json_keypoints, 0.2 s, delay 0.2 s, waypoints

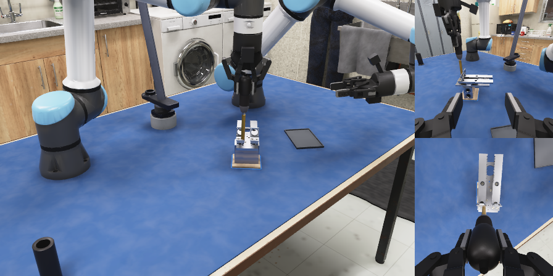R 439 -19 267, -4 3 -100, 71 71 -1, 35. L 567 268 220, -70 -70 -14, -71 70 0, 60. Camera 1119 -760 592, -68 59 -44, 66 75 -1
{"right": {"points": [444.6, -21.9, 386.5, 420.1, -38.2, 267.0, 458.8, 0.6, 266.3]}, "left": {"points": [651.1, 352.3, 237.3, 539.1, 296.1, 220.3, 595.8, 239.9, 220.2]}}

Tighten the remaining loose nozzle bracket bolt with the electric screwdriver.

{"right": {"points": [443.5, -23.0, 382.1, 432.2, -25.9, 262.3, 446.4, -11.8, 262.3]}, "left": {"points": [651.3, 352.2, 237.4, 539.2, 296.0, 220.3, 595.9, 239.8, 220.1]}}
